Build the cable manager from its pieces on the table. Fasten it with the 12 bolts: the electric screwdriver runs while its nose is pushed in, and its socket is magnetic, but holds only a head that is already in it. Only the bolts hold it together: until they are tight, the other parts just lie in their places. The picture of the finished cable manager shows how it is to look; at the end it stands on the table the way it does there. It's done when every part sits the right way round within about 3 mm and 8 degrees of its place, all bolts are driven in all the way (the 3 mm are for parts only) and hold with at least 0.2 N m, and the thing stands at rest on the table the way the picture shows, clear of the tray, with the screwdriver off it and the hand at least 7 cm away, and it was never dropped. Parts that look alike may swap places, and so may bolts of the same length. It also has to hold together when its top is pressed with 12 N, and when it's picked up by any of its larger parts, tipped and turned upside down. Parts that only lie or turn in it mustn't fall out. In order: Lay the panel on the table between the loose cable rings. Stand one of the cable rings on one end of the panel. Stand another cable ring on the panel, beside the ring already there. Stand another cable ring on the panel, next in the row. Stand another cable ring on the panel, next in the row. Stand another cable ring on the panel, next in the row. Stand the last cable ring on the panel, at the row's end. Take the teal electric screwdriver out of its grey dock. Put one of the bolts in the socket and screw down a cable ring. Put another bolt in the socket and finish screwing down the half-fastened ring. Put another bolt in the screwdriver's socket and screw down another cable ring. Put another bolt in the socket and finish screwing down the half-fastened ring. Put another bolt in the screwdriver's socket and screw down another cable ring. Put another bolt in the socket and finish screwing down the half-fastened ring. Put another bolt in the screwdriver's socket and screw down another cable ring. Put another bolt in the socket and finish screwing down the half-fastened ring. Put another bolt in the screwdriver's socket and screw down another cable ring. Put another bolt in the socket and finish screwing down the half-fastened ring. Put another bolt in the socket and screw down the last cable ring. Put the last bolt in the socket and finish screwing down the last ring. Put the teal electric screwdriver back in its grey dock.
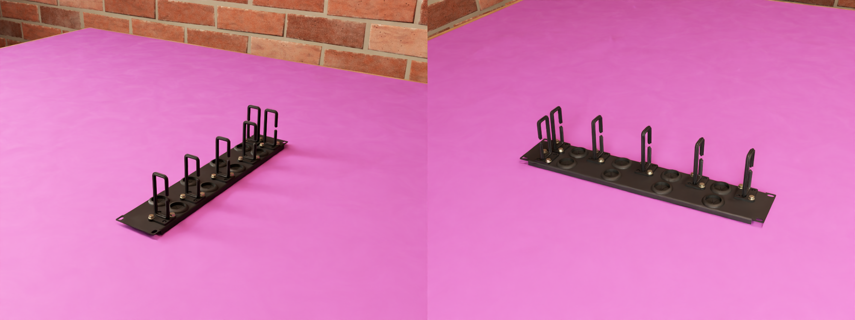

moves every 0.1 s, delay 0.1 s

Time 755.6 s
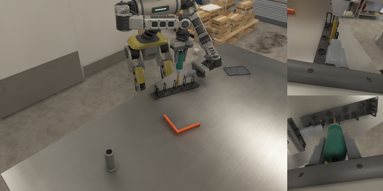C538 R553659526500600500408500460036e481605530 L563687532411522460459501591000e612678626

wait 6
R499500499
R499501498
R498502498
R499503498
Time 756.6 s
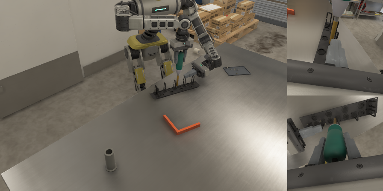C538 R553660526500600500409500460036e481606530 L563687532411522460459501591000e612678626

R499503498
R500502498
R500501498
R500501499
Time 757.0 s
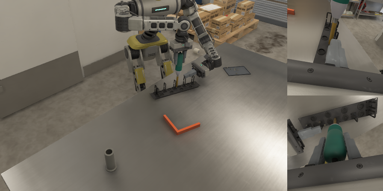C538 R552661525500600500408500460036e481606530 L563687532411522460459501591000e612678626

R500502500
R500502499
R500502499
R500501499
